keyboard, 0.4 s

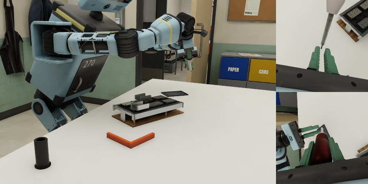R 267 134 1330, 26 74 62, 3 63 -78, 34. L 301 227 1436, 8 75 -65, -97 22 13, 12. Base. Camera 422, 0 25 97, 100 -2 0

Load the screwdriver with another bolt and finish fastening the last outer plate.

R> a30 r10 s18 k8 j3 x33 L> a8 f9 w52 i9 q5 j4
